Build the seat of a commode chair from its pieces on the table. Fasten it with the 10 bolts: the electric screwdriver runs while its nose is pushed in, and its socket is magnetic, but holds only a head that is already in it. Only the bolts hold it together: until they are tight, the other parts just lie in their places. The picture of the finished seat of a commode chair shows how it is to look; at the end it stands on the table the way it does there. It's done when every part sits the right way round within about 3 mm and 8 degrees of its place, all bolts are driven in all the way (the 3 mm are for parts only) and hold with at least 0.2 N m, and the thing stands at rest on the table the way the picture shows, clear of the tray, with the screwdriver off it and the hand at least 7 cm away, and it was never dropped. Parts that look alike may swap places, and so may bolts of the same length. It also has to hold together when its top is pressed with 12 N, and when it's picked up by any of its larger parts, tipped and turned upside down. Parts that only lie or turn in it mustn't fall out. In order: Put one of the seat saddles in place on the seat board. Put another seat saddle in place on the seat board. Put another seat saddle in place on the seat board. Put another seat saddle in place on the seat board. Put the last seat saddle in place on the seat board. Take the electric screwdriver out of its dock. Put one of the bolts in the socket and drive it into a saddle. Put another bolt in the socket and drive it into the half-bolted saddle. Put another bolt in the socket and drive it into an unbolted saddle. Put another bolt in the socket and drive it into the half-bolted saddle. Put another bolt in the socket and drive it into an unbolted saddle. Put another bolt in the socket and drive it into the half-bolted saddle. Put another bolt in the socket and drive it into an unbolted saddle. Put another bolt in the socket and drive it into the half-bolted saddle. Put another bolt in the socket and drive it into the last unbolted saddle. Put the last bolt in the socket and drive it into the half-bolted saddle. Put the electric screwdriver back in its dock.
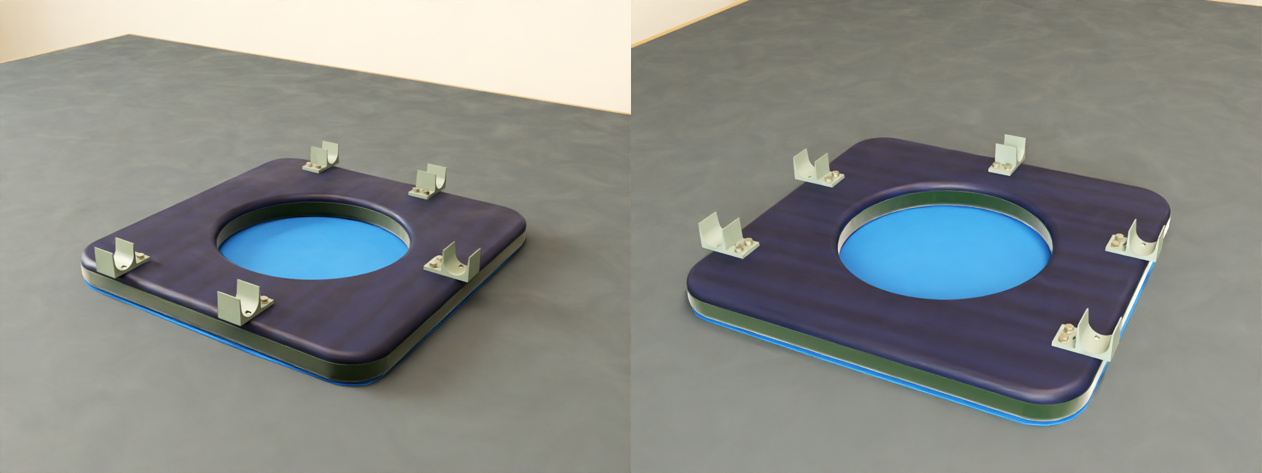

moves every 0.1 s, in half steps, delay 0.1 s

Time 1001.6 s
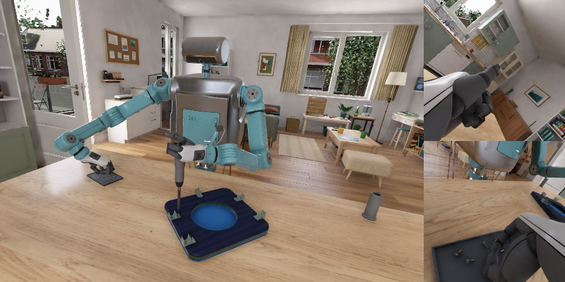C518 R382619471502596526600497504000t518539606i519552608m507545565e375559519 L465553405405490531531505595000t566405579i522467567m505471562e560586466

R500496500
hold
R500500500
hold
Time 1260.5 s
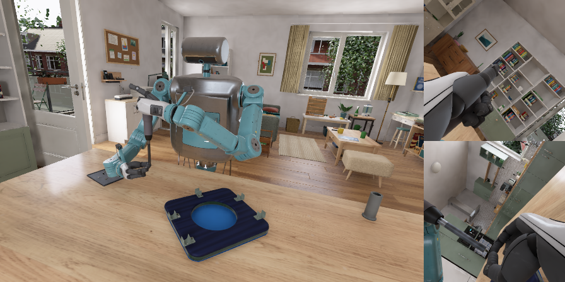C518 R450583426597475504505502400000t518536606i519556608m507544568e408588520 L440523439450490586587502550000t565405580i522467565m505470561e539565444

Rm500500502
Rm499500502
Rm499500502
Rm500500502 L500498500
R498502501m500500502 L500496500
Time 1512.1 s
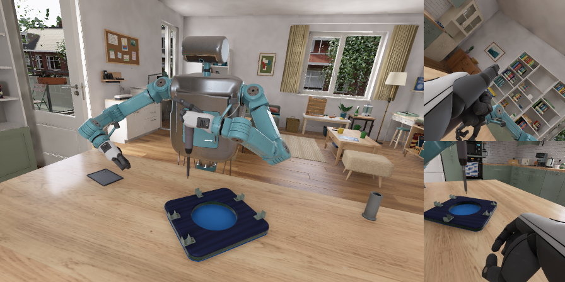C518 R419596447548583528553498415000t518535607i519558608m507543574e373557524 L481531431439494579579505561000t564404580i522467563m505470562e575570453

R460516539483426521500 L608498472
R460516539480424515500 L608496472
R460518539479424511500 L608496472498500501500e555480520
R459520540480424509500 L606498473
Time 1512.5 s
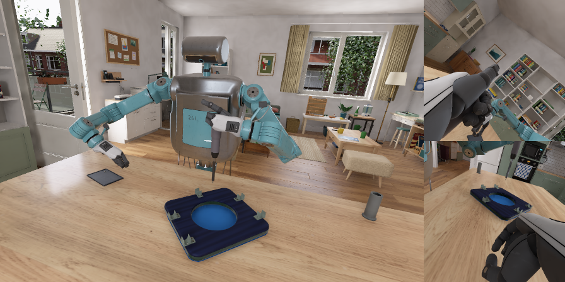C518 R408601457517593532592497462000t518535607i519558608m507543574e373555519 L506531425438493578578506563000t564404580i522467563m505470562e587568458

R460520539481422506500 L606500473500500500500
R461520541484420503500 L604502474
R463520540489420500500 L597510477499498498500
R464518538496420500500e502482471 L585524480
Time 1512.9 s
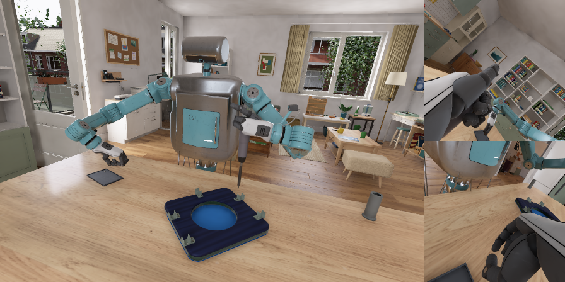C518 R399605465498597526598497518000t518535607i519558608m507543574e374554515 L527533420436494577577505564000t564404580i522467563m505470562e596564462

R465514535500418500500e496464467 L567546484500498500500t499499500
R463512536500418500500e492454471 L549562487500496500500t497498500
R463514536500420500500e492452477 L532572493500496500500t496498499
R464516538500420500500e492452482 L519568498500496500500t498499500
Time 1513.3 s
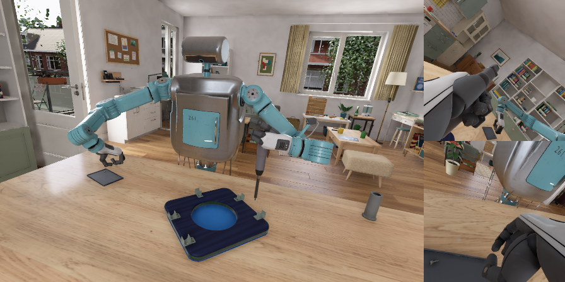C518 R390608473484597520571497570000t518535607i519558608m507543574e373546509 L536546418434492575575505566000t562403579i522467563m505470562e598566466

R462518538500418500500e489454490 L507558501t502501500
R462518538503422501500 L503544501
R465520535503430501500 L500528500
R469526529500442500500e493496514 L498514501
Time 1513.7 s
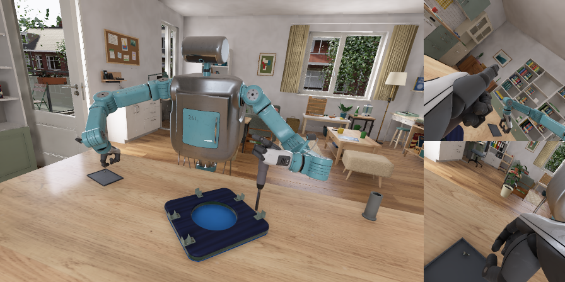C518 R382612480476597509524497597000t518535607i519558608m507543574e371540509 L537555418434492574574505567000t564404580i522467563m505470562e597569468

R474530520500460500500 L498506501
R483528512500478500500
R490524507500490500500
R495516502
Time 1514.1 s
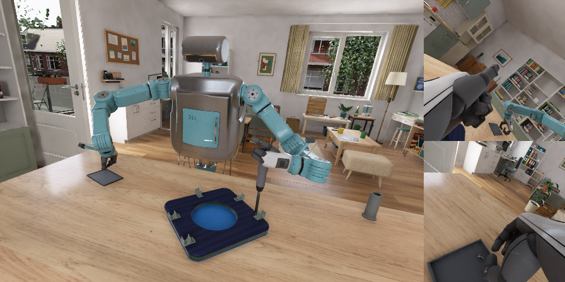C518 R379618482475597505509497600000t518535607i519558608m507543574e370540511 L536556418434492574574505567000t564404580i522467563m505470562e596569468

R498508501
L500498500499500498500
hold
L500498500
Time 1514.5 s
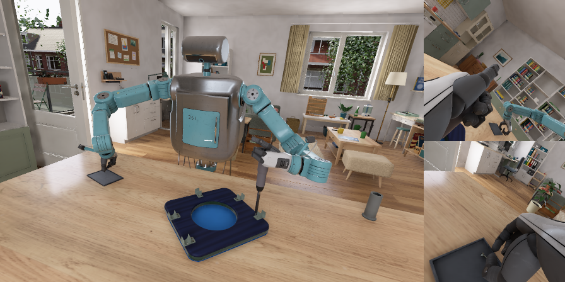C518 R379618482475597505509497600000t518535607i519558608m507543574e371541511 L536555418434492574574505567000t564404580i522467563m505470562e596569468

hold
hold
hold
hold
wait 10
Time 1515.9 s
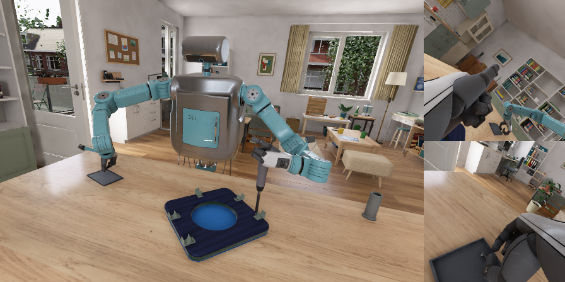C518 R379618482475597505509497600000t518535607i519558608m507543574e371541511 L536555418434492574574505567000t564404580i522467563m505470562e596569468

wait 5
L497502503
L498504505
L499504503
L500504500
